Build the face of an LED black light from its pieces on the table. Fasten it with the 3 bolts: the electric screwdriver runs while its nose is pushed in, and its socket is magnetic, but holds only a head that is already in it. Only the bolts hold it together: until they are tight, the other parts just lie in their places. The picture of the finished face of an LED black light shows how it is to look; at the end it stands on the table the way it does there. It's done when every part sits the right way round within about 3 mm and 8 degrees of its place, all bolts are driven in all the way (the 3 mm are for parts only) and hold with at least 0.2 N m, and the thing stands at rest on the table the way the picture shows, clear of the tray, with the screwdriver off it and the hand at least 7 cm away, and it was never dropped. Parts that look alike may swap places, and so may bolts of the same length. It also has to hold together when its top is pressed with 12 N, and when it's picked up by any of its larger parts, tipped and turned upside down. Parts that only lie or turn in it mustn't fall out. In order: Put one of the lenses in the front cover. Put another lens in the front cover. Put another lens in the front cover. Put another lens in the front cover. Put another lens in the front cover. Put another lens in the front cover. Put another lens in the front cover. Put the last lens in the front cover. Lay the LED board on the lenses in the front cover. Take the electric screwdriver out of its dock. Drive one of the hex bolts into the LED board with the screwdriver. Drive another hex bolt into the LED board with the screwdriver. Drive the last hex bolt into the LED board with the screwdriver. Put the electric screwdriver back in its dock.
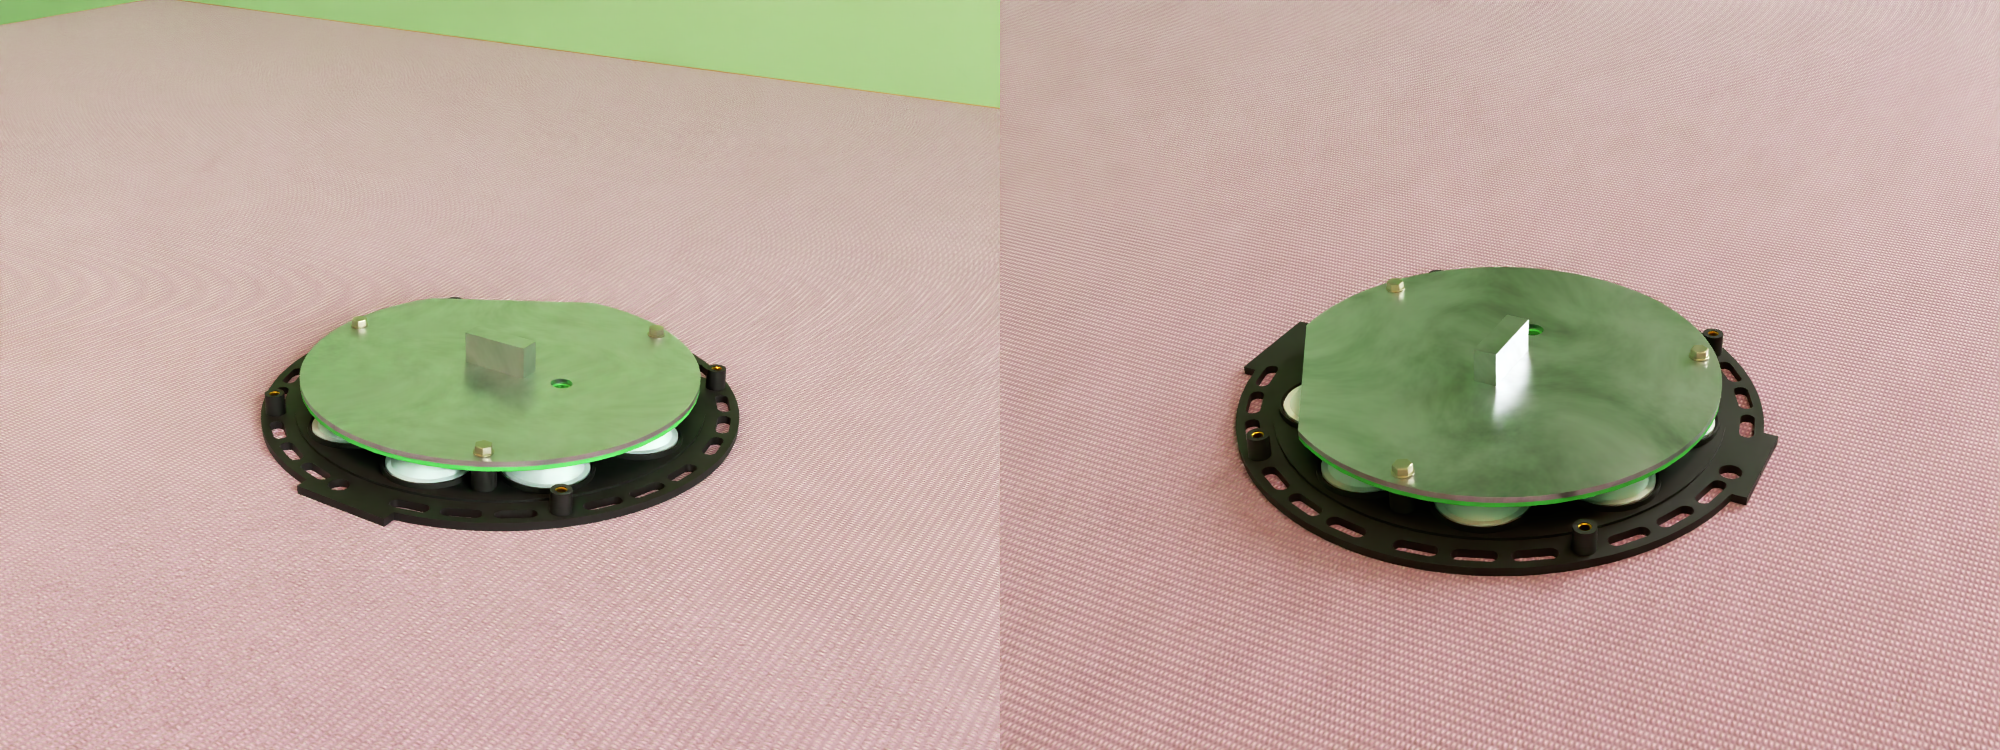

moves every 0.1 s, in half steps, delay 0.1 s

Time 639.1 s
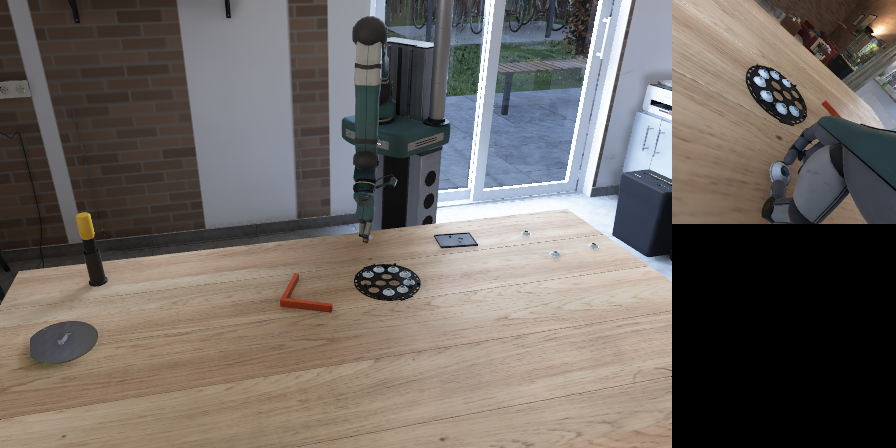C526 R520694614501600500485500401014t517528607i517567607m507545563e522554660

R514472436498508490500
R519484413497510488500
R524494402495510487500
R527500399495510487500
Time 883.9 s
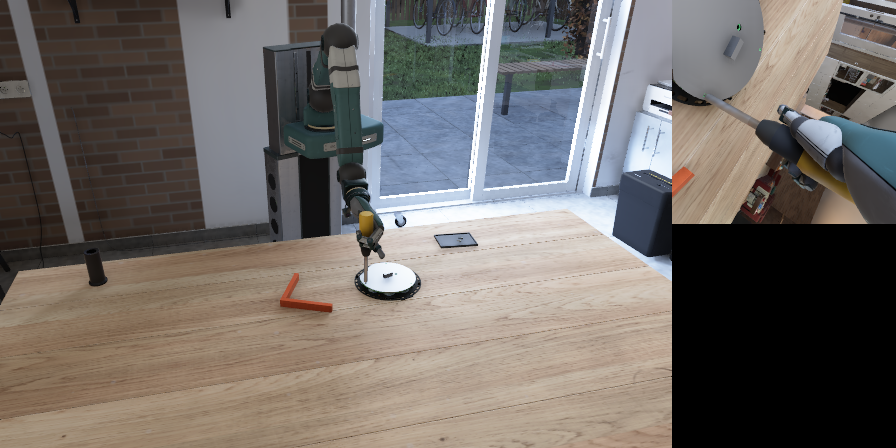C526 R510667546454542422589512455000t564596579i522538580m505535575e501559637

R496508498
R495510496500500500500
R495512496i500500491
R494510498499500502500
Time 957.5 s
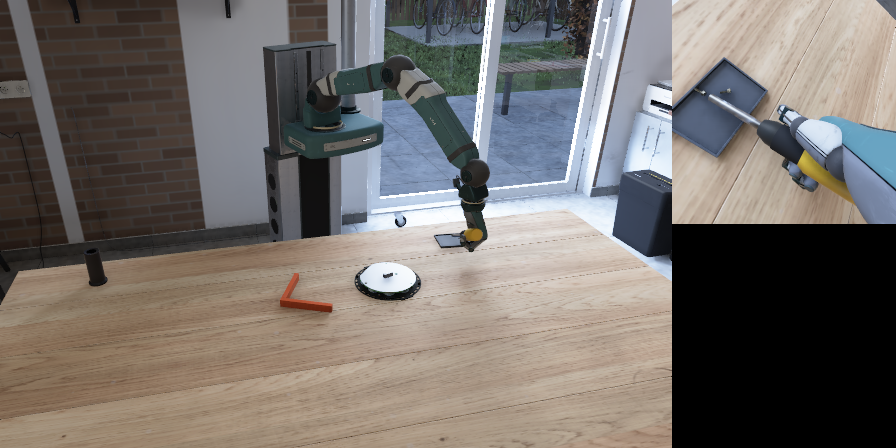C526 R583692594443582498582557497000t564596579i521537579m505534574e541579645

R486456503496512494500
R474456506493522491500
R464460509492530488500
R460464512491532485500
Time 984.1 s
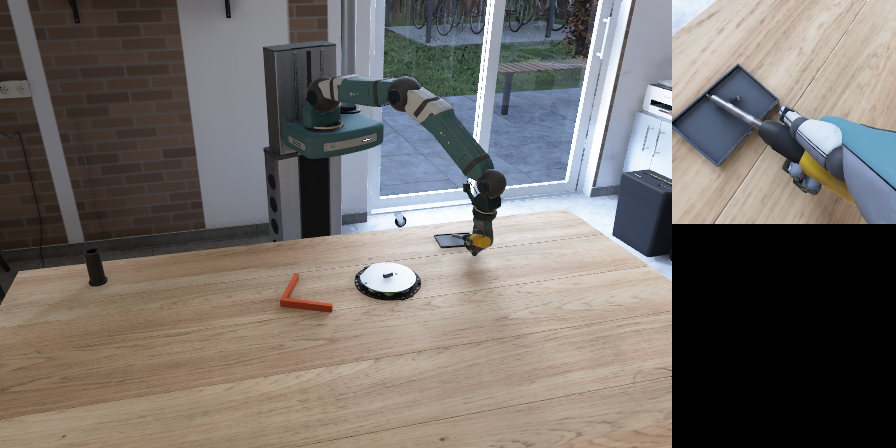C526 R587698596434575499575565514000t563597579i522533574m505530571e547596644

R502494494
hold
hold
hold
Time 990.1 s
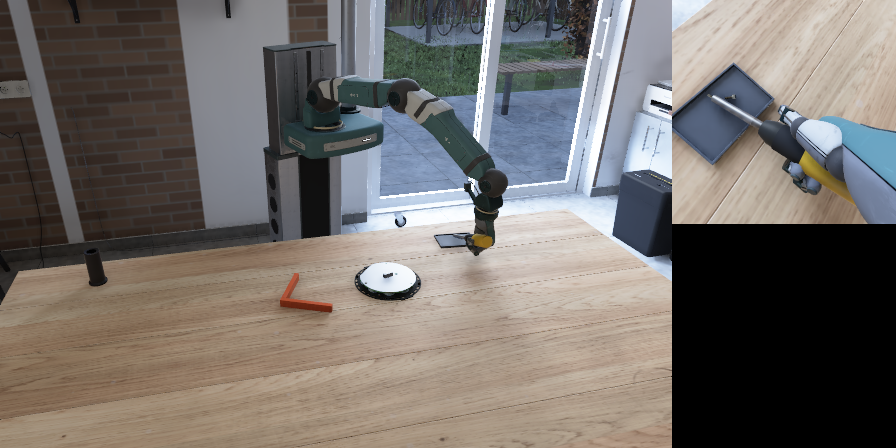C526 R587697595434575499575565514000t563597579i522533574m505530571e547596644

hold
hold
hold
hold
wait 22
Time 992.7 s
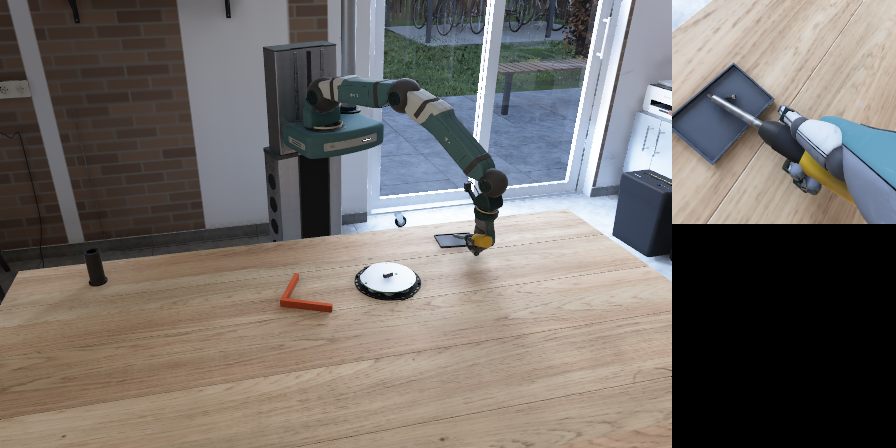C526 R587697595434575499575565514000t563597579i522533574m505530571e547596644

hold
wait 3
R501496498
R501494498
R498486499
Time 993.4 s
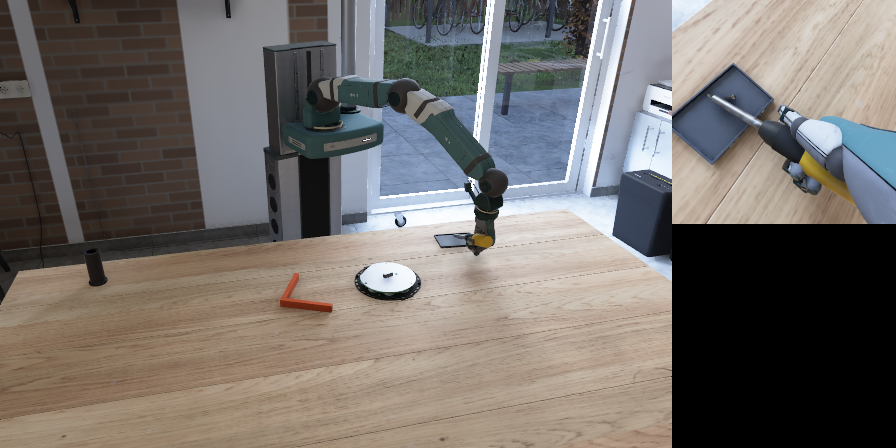C526 R588697595434575499575565514000t563597579i522533574m505530571e547596644

R498468499
R494448493497500497500
R484430482491498490500
R468428467485498485500
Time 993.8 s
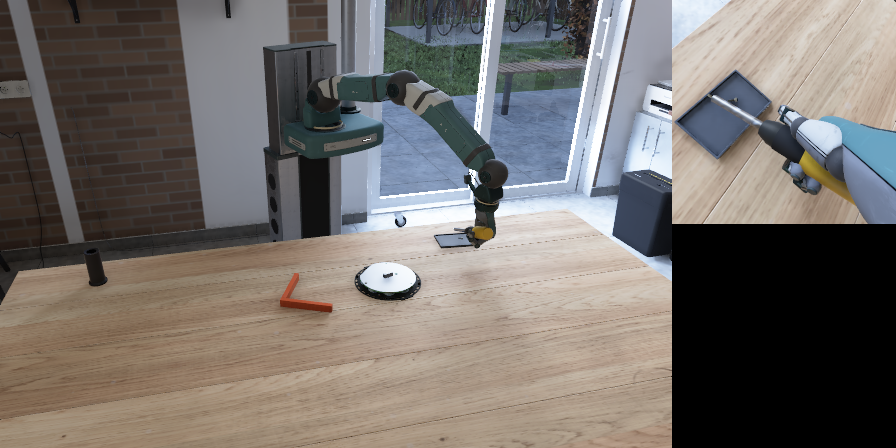C526 R586687593437578496577563512000t563597579i522533574m505530571e544586645

R455442457480498481500
R450456455476498479500
R447462456472498479500
R444464459470498479500
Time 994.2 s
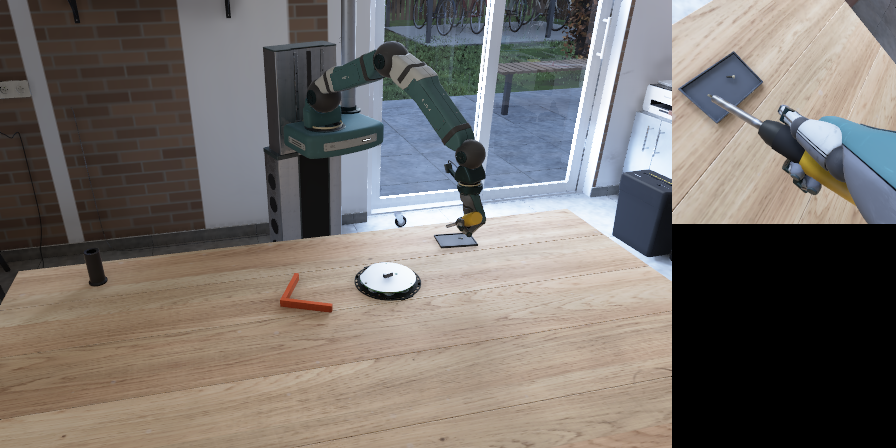C526 R576677583449584481585552503000t563597579i522533574m505530571e534567646

R441466464469498481500i500501491
R441466471470498483500
R439466474469498485500
R438466478467498486500
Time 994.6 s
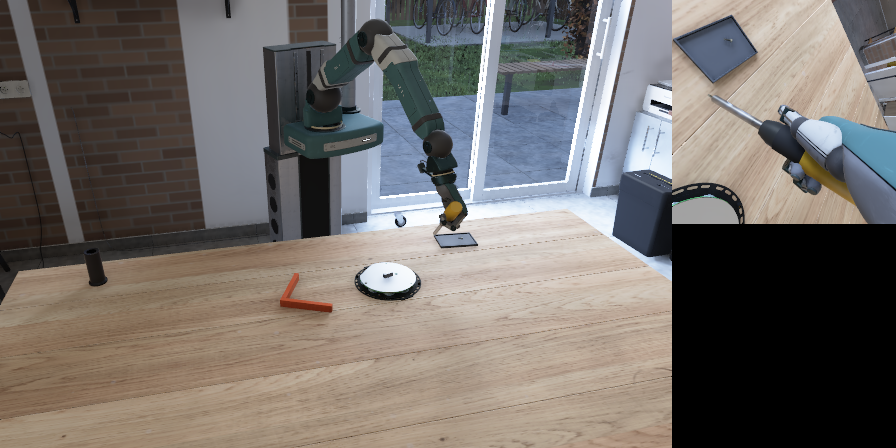C526 R563670575460583460591541493000t563597579i522533574m505530571e523554650

R436468482468500489500
R435470485467500490500i500501491
R434472487466500492500
R433474489466502492500
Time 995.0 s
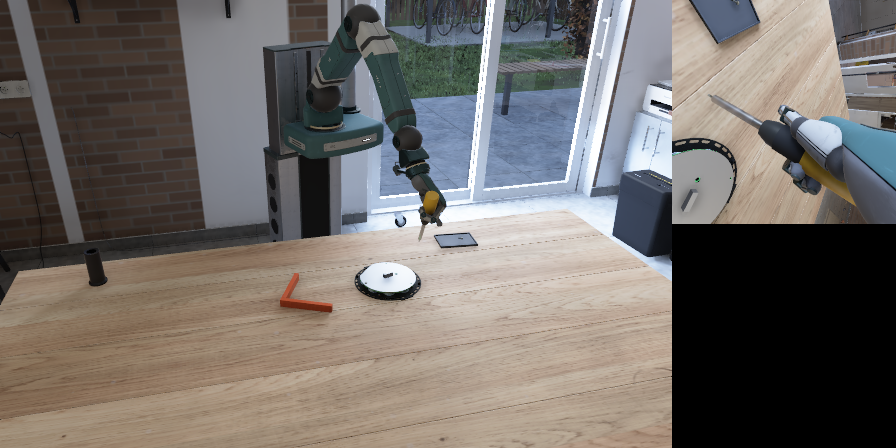C526 R550664571466573440594530484000t563597579i522533574m505530570e514546654

R431476493466502494500
R431480499465502496500
R429482503464502498500i500501491
R436492503468504499500
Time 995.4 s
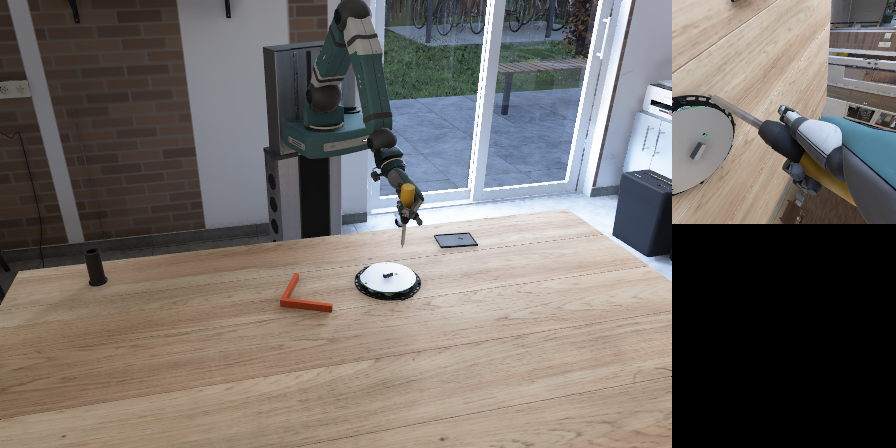C526 R535659570468556423595522476000t563597579i522533574m505530570e508543655

R448510504474504500500
R464524504481504499500m500505489
R480526502i500501491
R491520501497500501500
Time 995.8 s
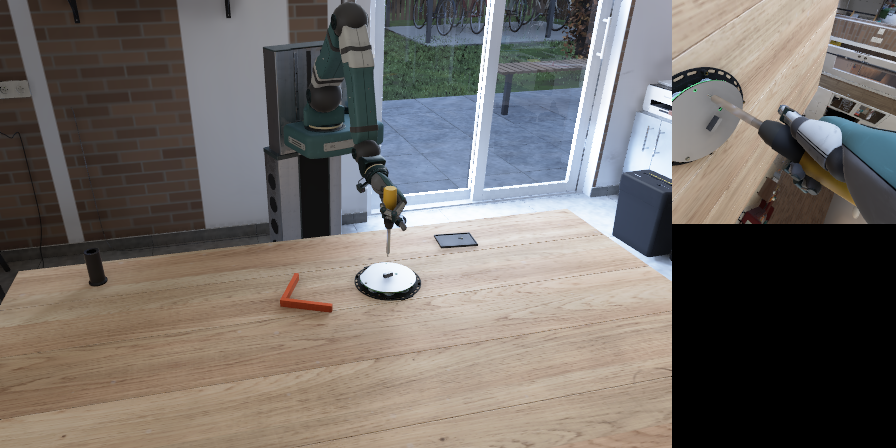C526 R528662571466545417594517471000t564597579i522533574m504530570e507547651

R497512501
hold
hold
R502500501
hold
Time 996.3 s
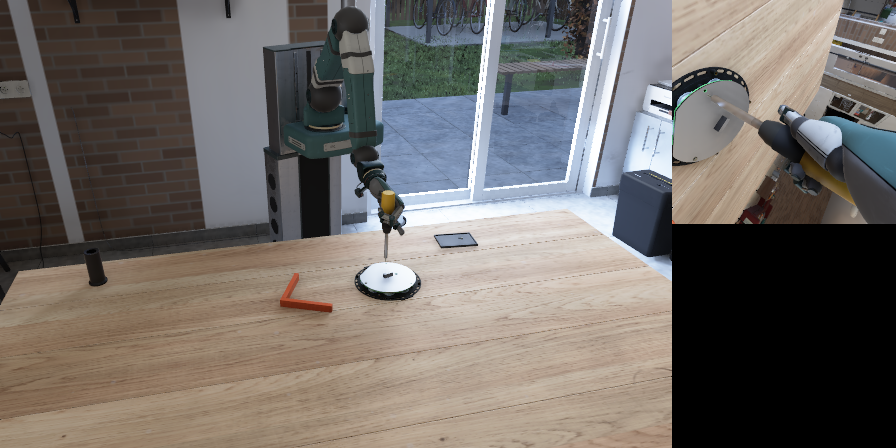C526 R527664571466544417594517471000t564597579i522533573m504530570e508549648

hold
hold
hold
hold
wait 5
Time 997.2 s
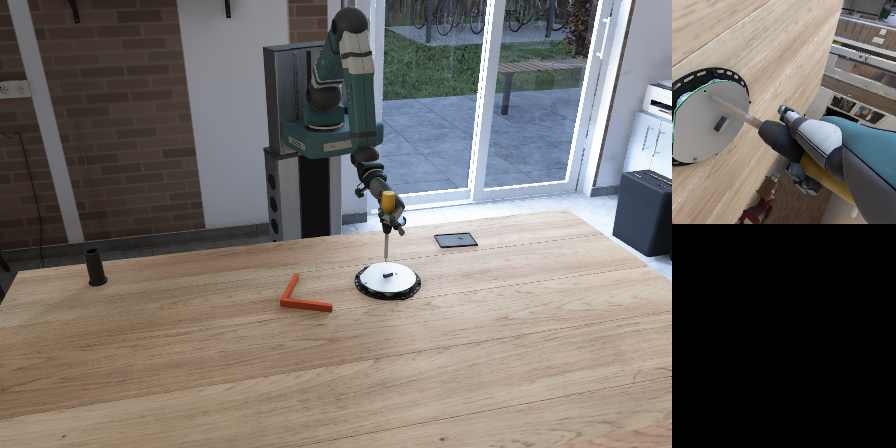C526 R527664570466544417594517471000t564597579i522533573m504530570e508549648

hold
hold
hold
hold
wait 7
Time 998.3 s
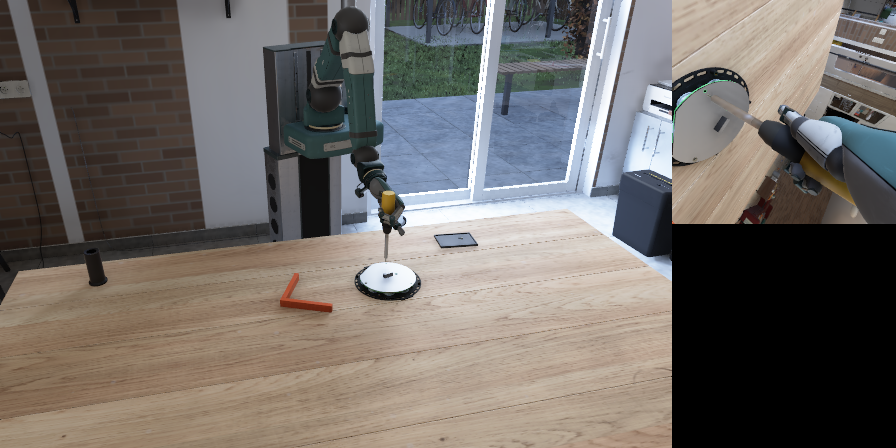C526 R527664570466544417594517471000t564597579i522533573m504530570e508549648

hold
hold
hold
hold
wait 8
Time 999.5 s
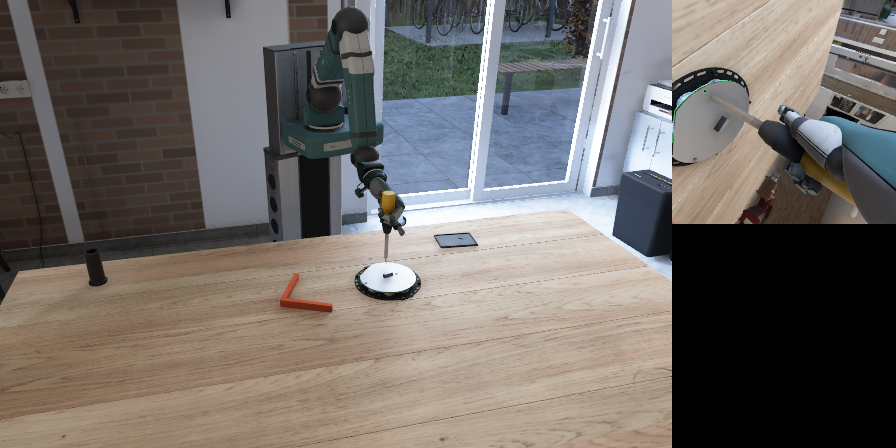C526 R527664570466544417594517471000t564597579i522533573m504530570e508549648

hold
hold
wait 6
R503502503
R505506504
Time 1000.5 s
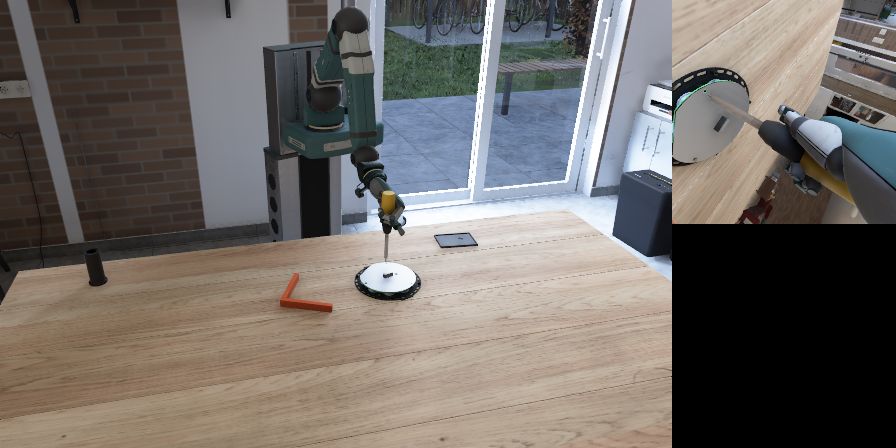C526 R527664570466544417594517471000t564597579i522533573m504530570e508549648

R503506503m501505489
R502504501
hold
hold
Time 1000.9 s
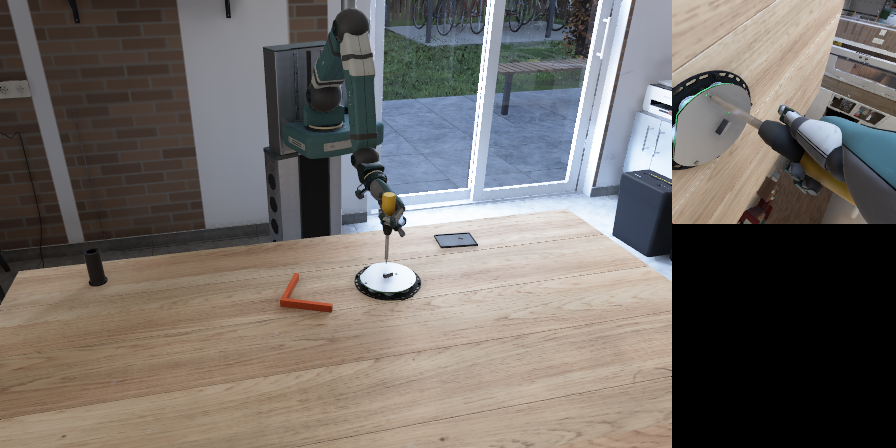C526 R527666571466544417594517471000t564597579i522533573m505530570e509550647

hold
Ri500501491
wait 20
R499502502
R501506503
R502506501
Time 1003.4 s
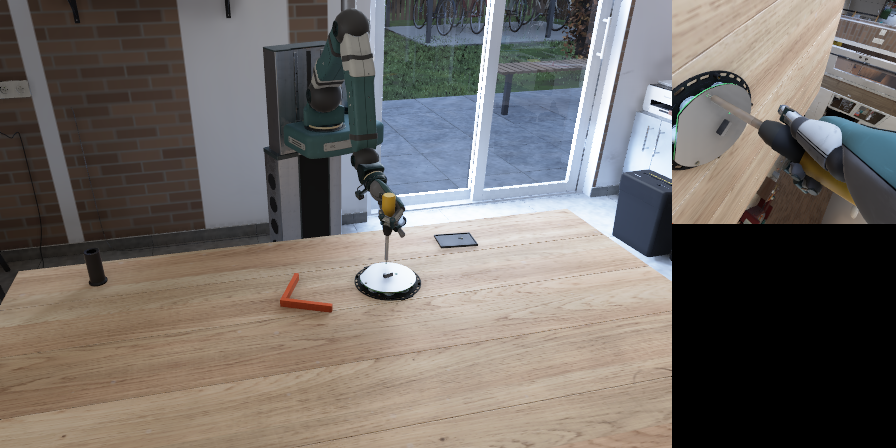C526 R527666571466544417594517471000t564597579i522532573m505530570e509550647

Ri500501491m501505489
hold
hold
hold
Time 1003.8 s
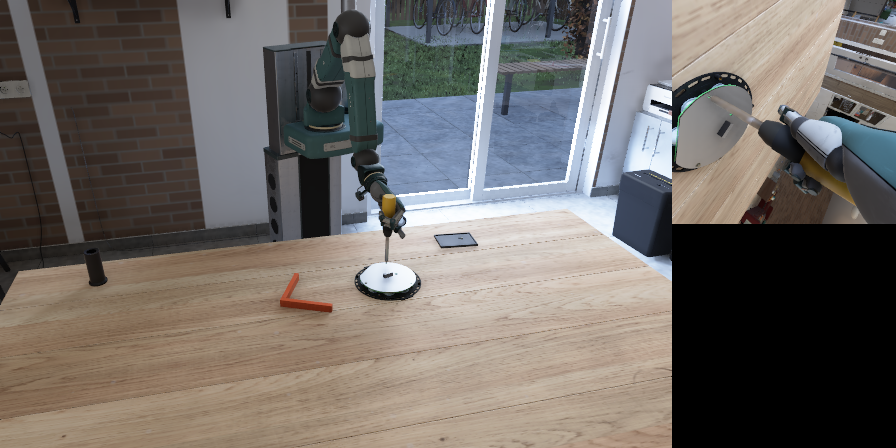C526 R527667571466544417594517471000t564597579i522532573m505530570e509551646

hold
hold
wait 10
R501498503503500499500
hold
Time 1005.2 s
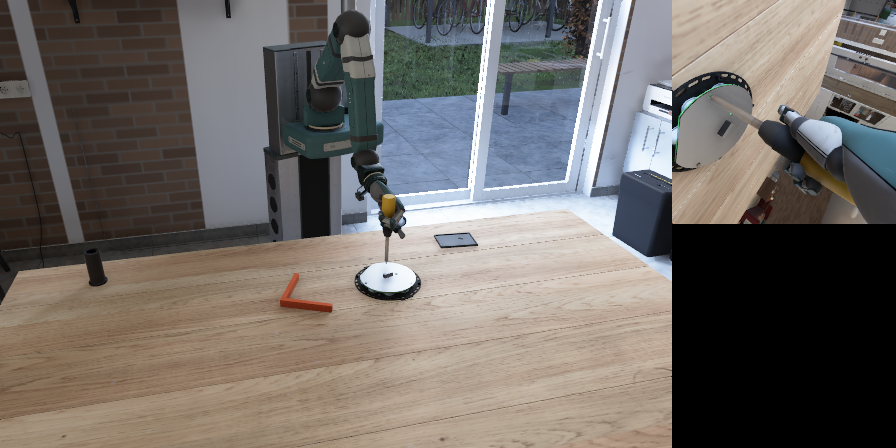C526 R527667571466544417594517471000t564597579i522532573m505530570e509551646

hold
R502500501
hold
hold
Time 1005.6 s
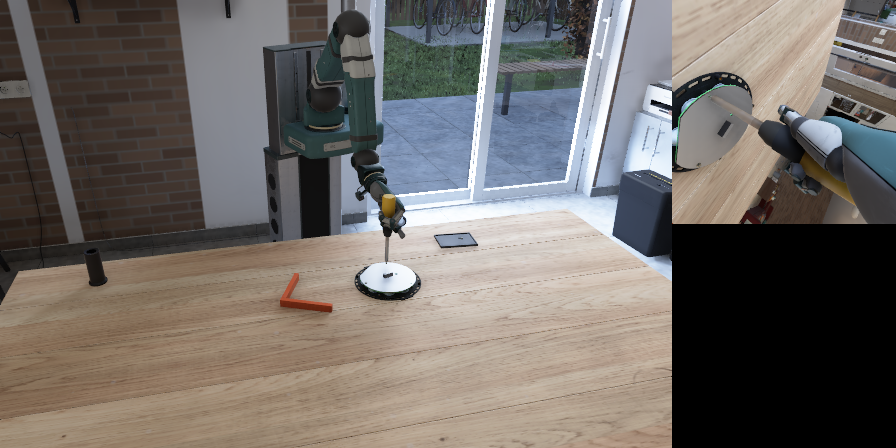C526 R527667571466544417594517471000t564597579i522532573m505530570e509551646

hold
hold
hold
hold
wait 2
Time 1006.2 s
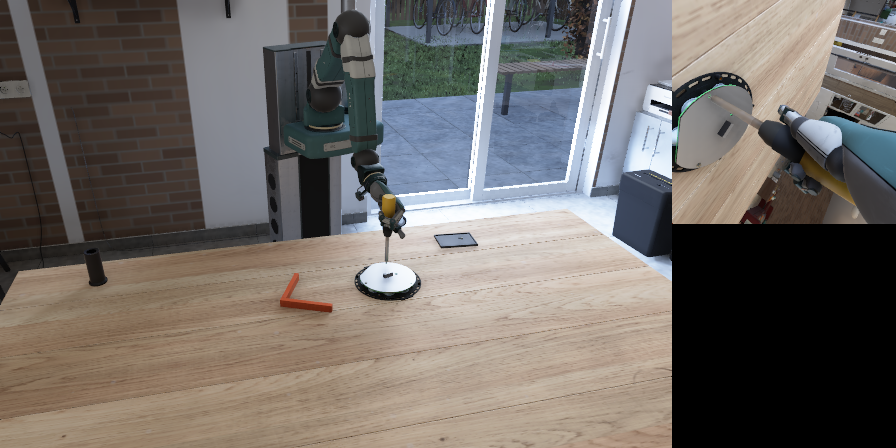C526 R527667571466544417594517471000t564597579i522532573m505530570e509551646

hold
hold
hold
hold
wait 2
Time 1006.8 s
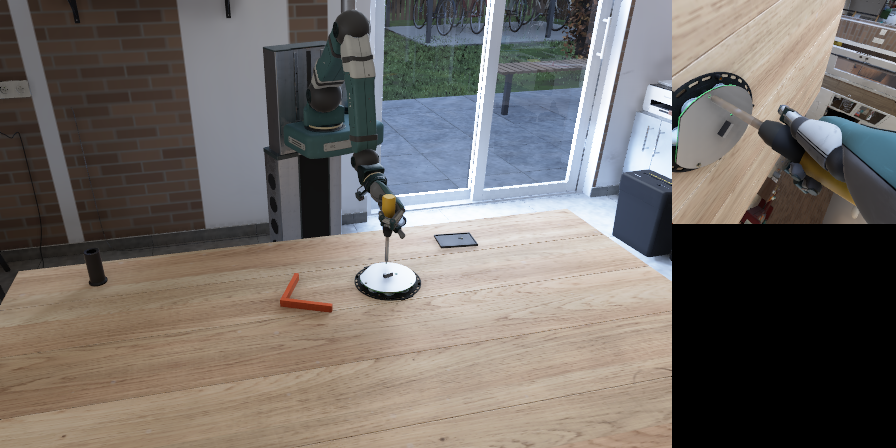C526 R527667571466544417594517471000t564597579i522532573m505530570e509551646

hold
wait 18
R502500501
R502502501
R502502501
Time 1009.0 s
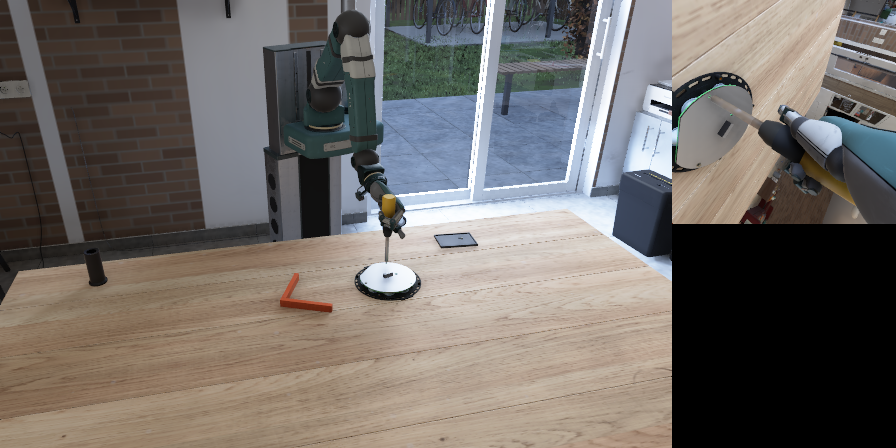C526 R527667571466544417594517471000t564597579i522532573m505530570e509551646

R500502500
R500504500
R498506499
R498508499
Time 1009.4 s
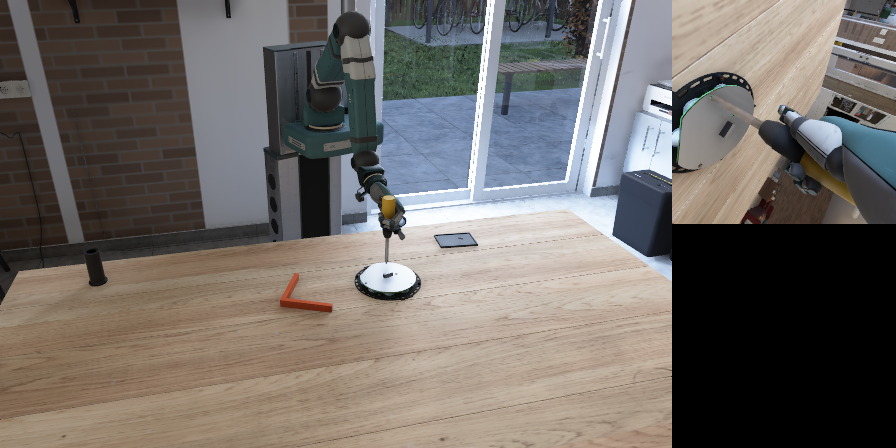C526 R527668571466544417594517471000t564597579i522532573m505530570e509552645

R497510497500500500500
R497512497
R496510498i500501491
R496508498
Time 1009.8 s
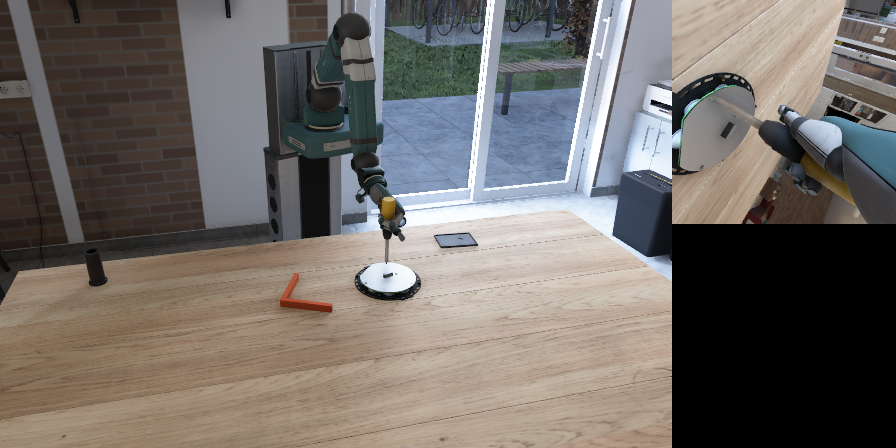C526 R527669570466545417594517471000t564597579i522532573m505530570e509553645

R494508498m501505489
hold
hold
hold
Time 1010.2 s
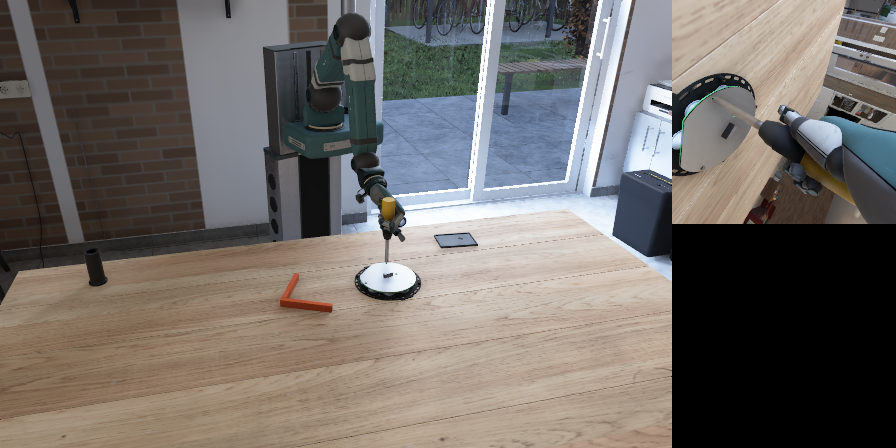C526 R527669570466545418594517471000t564597579i522532573m505530569e509553645

R494508498
hold
hold
R494508498
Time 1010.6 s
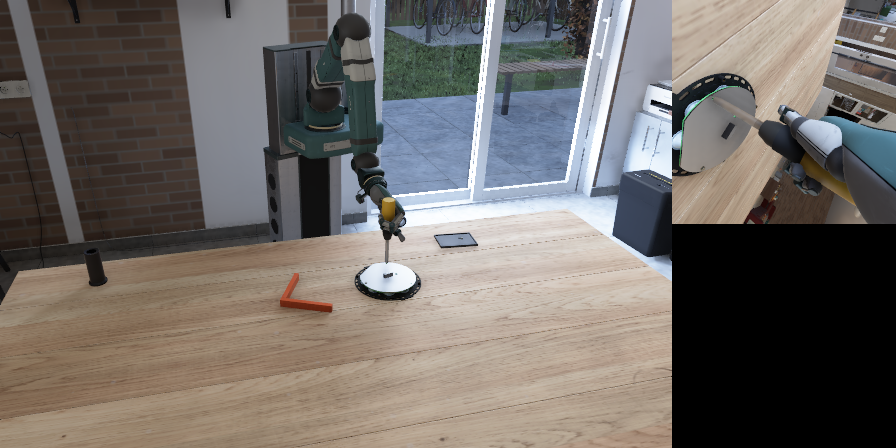C526 R527669570466546418594517470000t564597579i522532573m505530569e509553645

hold
R494510498
hold
Ri500502491
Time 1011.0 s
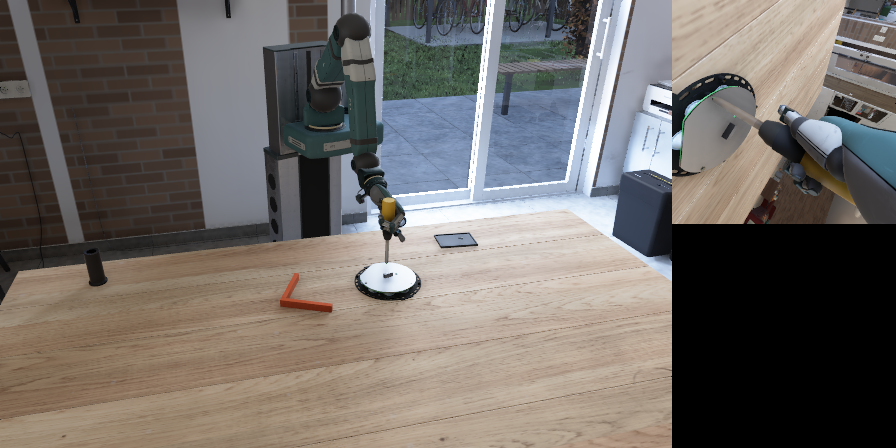C526 R527669570466546418594517470000t564597579i522532573m505530569e509553644

R494510498m501505489
hold
hold
hold
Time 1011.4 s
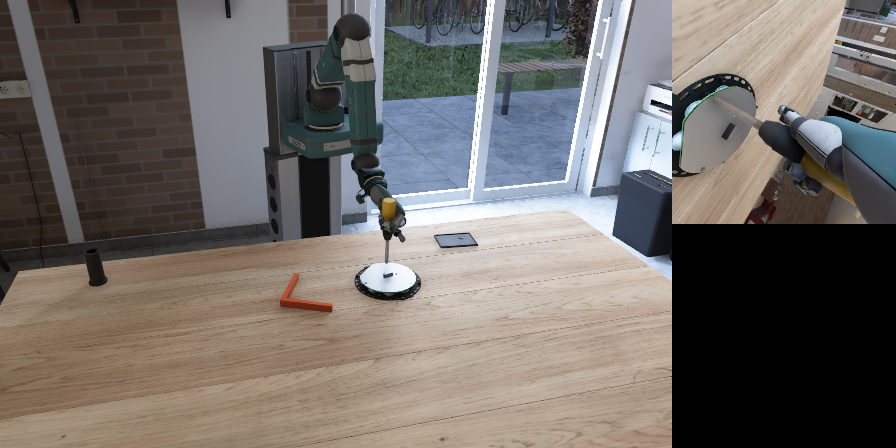C526 R527669570466546418594517471000t564597579i522532572m505529569e509553644

R492512499
hold
hold
R493512497
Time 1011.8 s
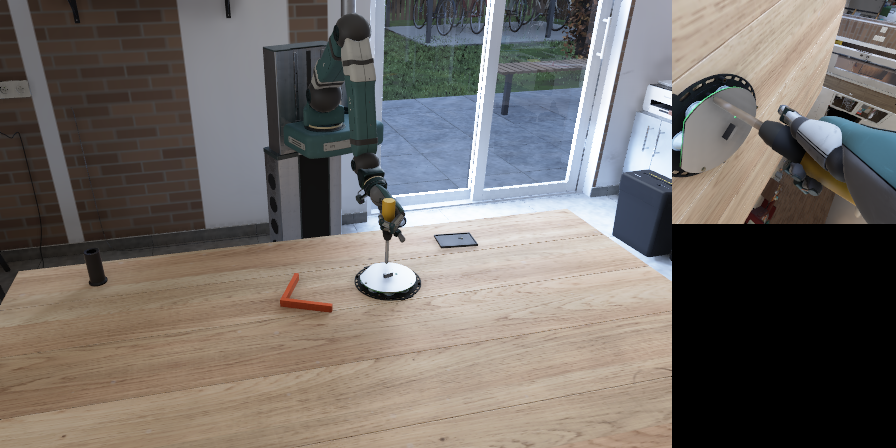C526 R527670570466546418594517471000t564597579i522532572m505529569e509553644

hold
hold
R493512497
hold
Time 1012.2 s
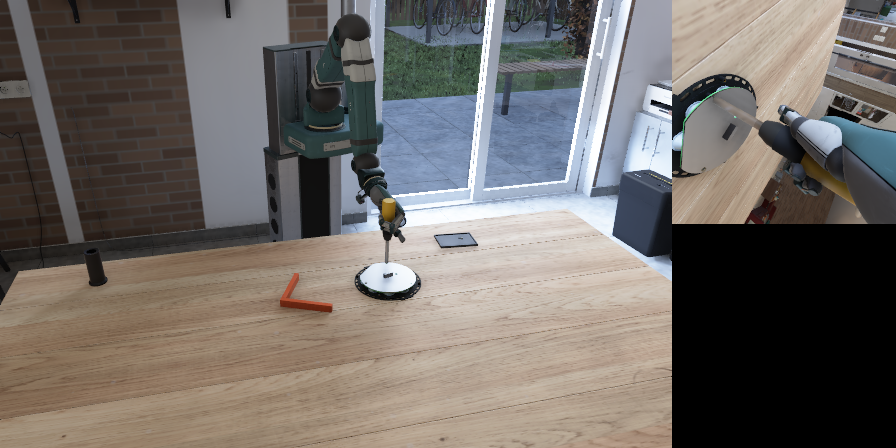C526 R527670570466546418594517470000t564597579i522532572m505529569e509553644

R493512497
hold
R493514497
hold
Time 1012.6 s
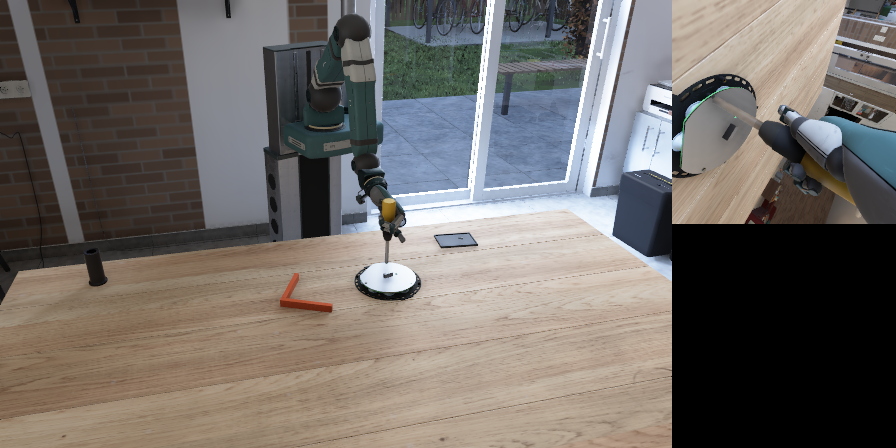C526 R527670570466546418594517471000t564597579i522532572m505529569e509553644

hold
R493514497m501505489
hold
R492514499
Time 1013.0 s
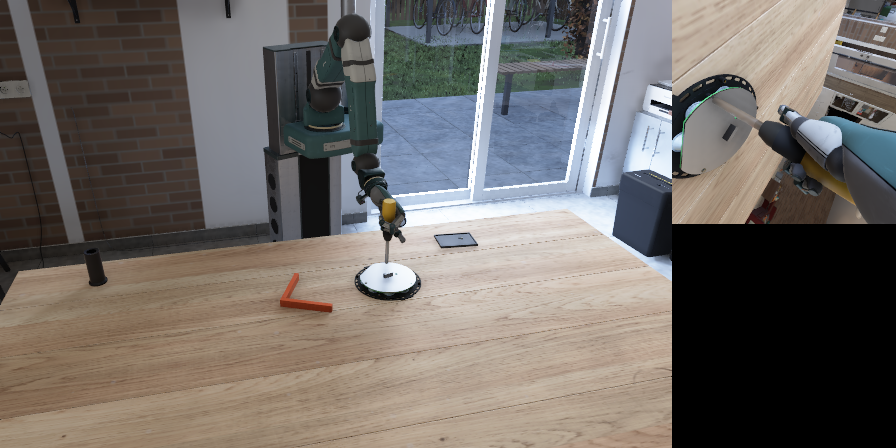C526 R528670570466546418594517471000t564597579i522532572m504529569e509553644

hold
hold
hold
hold
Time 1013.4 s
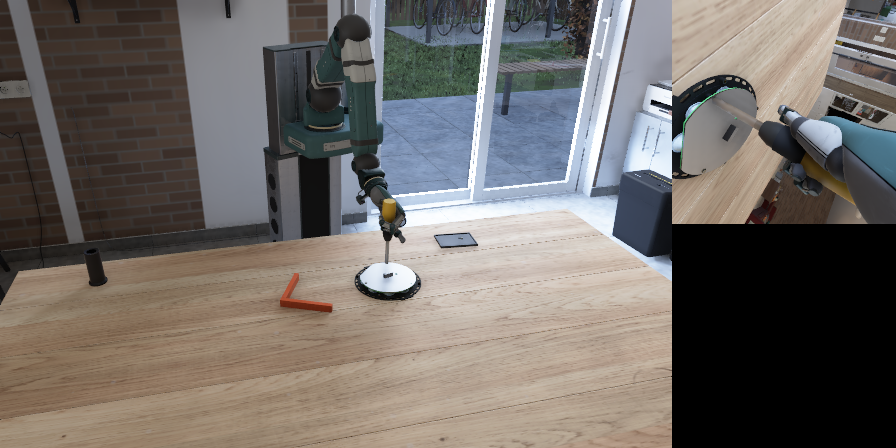C526 R528670570466546418594517471000t564597579i522532572m504529569e510553644

hold
R490514498
hold
hold
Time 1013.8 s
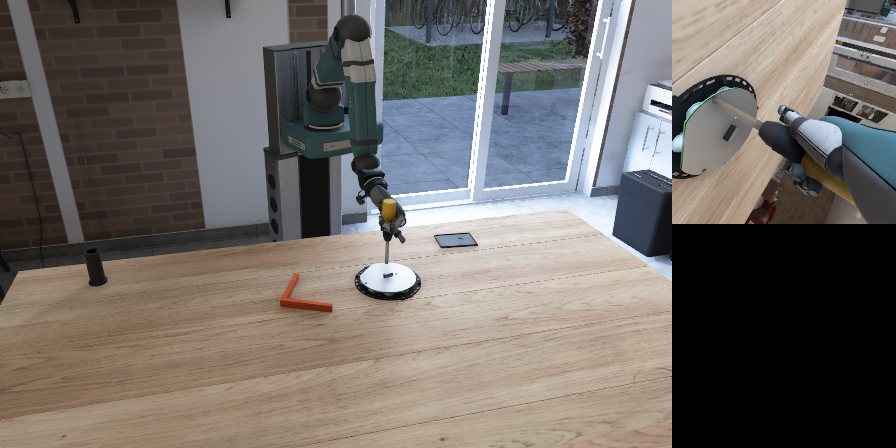C526 R527670570466546418594517471000t564597579i522532572m504529569e509554644

hold
Rm501505488
hold
hold
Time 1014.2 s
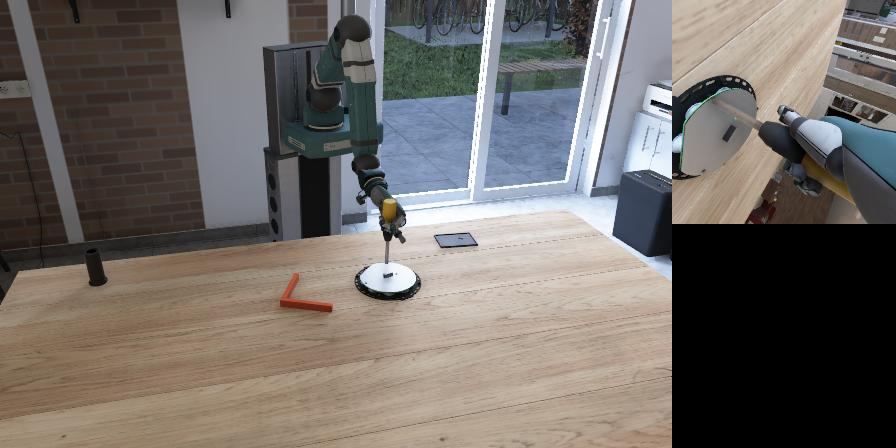C526 R528670570466546418594517471000t564596579i522532572m504529569e510554644

hold
hold
hold
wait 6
R492512499
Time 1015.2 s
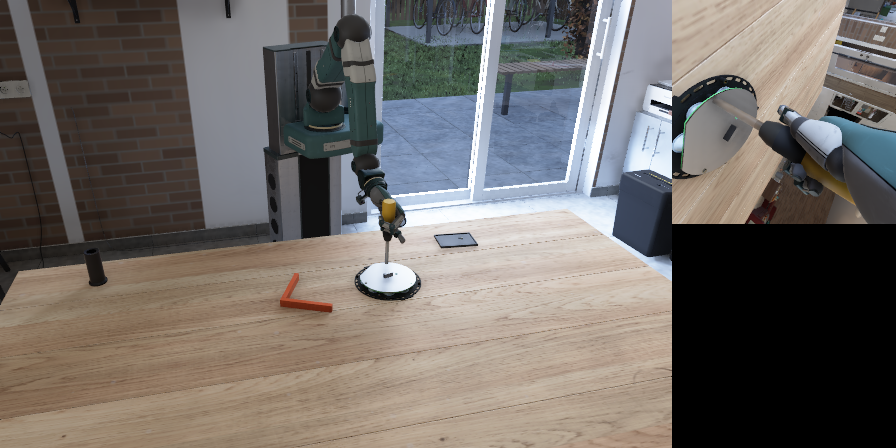C526 R528670570466546418594517471000t564596579i522532572m504529569e509554644

R494510500
R496506500
R496502500497500501500
R497498503498500499500
R498498504
R501498503
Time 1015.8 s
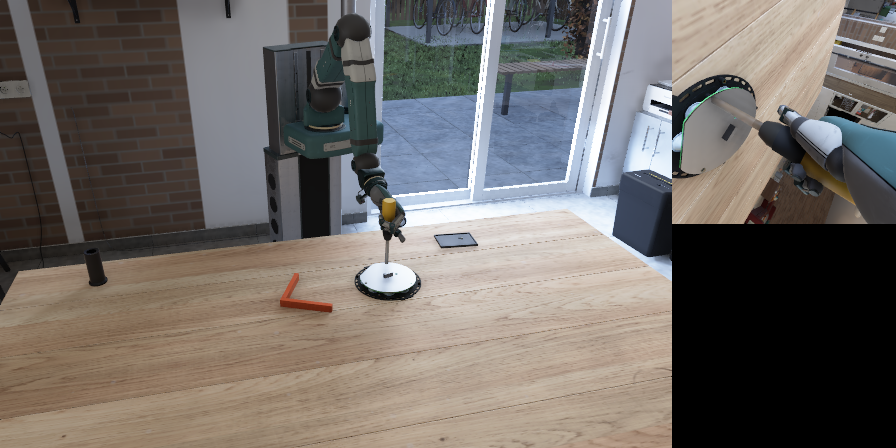C526 R528669571466546418594516471000t564596579i522532572m504529569e509553645

R505498498503498503500
R509500493508496506500
R517504485515494511500
R523506481521490517500
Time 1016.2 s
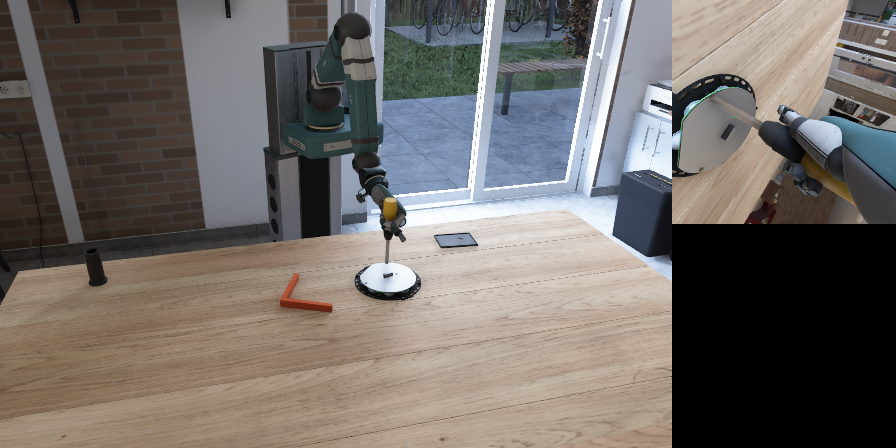C526 R529669569466547419594521473000t564596579i522532572m504529569e510552646

R528510479525488519500
R530512476526488520500
R527514477527488518500
R526512480523490516500
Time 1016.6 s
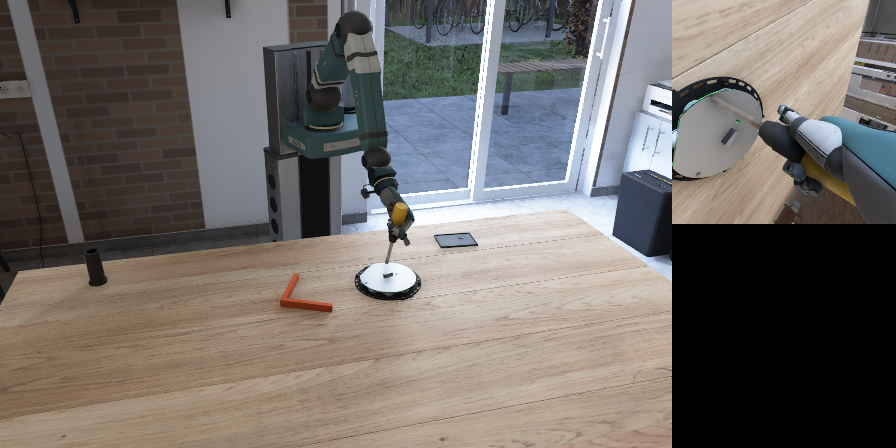C526 R533671565465555424592537484000t564596579i522532572m504529569e511552646

R519508486519492512500
R515504491512494507500
R510496496
R508488497
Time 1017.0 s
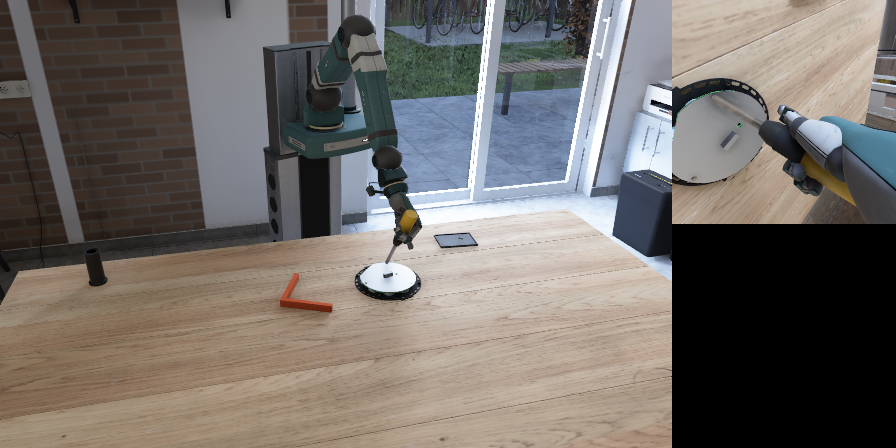C526 R537674562464561430588547496000t564596579i522532572m504529569e512554645

R509482493
R512482492
R509488495
hold
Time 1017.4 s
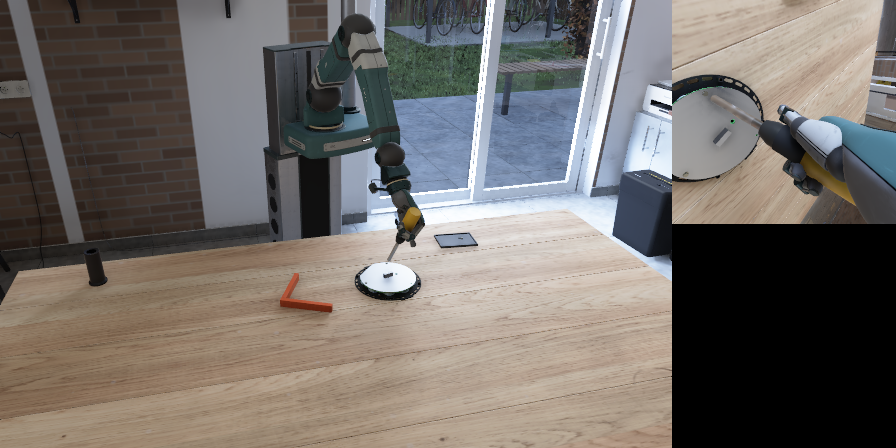C526 R539671560464561430588547496000t564596579i522532572m504529569e512553645

hold
hold
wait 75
R504492502
R504474502
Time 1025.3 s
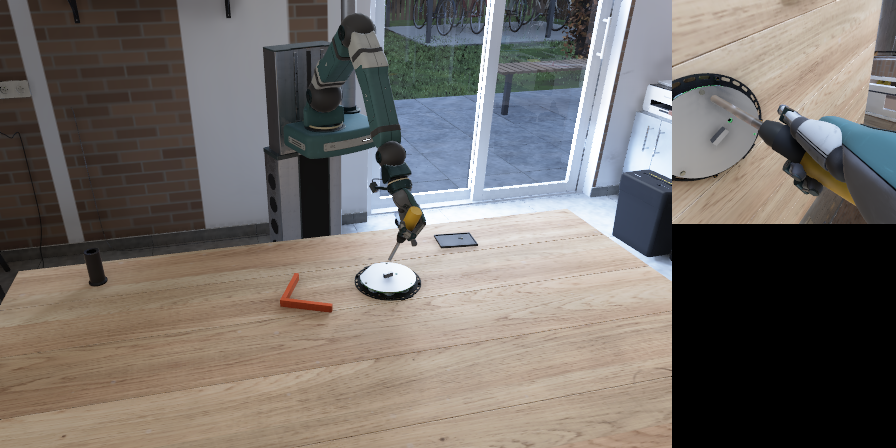C526 R539670560464561430588547496000t564596579i522532572m504529569e512553646

R512460507501498498500
R535456521497494497500
R557464535494490493500
R574476546490488492500
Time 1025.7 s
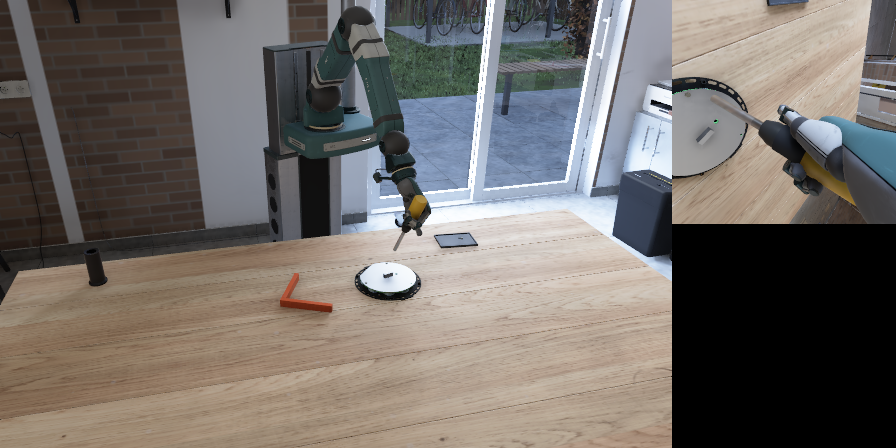C526 R546662564468560427589545498000t564596579i522532572m504529569e513548652

R583488556489486489500
R585496562489484489500
R583496565490484487500
R582496569490484487500
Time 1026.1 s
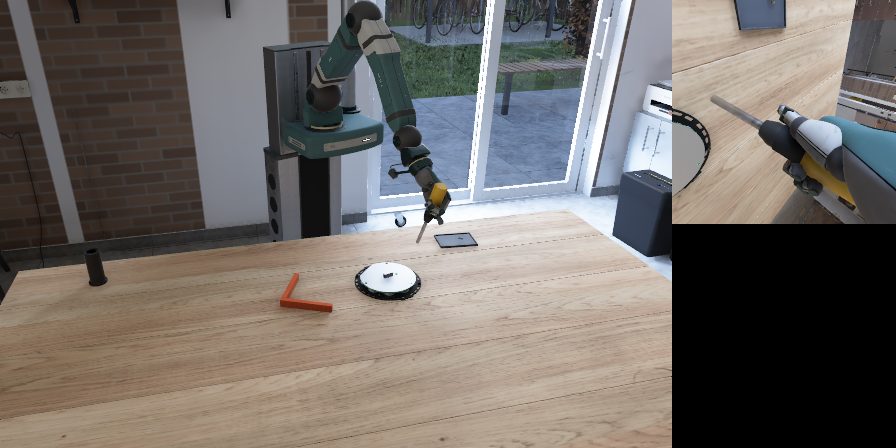C526 R561660574480556420592539504000t564596579i522532572m504529569e518546656

R578496572493484486500
R576494578493484486500
R572494580491482485500
R569496583493482486500
